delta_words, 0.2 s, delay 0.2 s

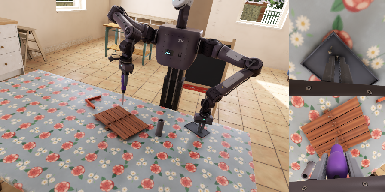R -62 488 1079, 0 100 0, -41 0 91, 35. L 457 766 1054, 0 100 0, -99 0 12, 8. Base. Camera 781, 5 46 88, 99 -12 0

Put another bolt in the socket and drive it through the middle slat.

R up 1 tipaway 0 close 35 L down 1 tipaway 0 close 8 B500500500
